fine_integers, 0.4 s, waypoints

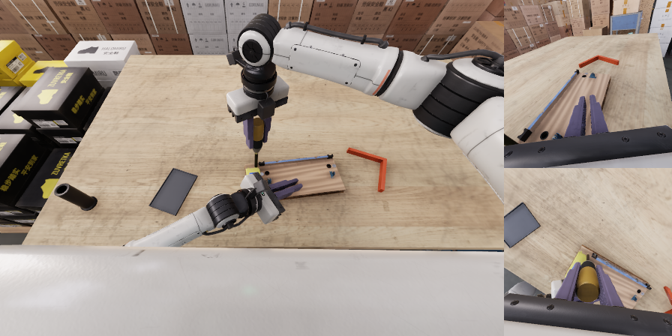R 490 -7 169, 0 0 -100, 50 -87 0, 34. L 409 -129 54, 47 -77 -43, -85 -53 0, 10. Base. Camera 138 1 599, 52 1 -86, 1 -100 0
48989,-740,16878,-30350,-8094,-53,3400,40935,-12894,5434,20043,-11155,12604,984,0,0,0

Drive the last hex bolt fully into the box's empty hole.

48742,-466,17060,-30355,-8100,-70,2362,40927,-12861,5437,20042,-11155,12606,992,2,-14,-5
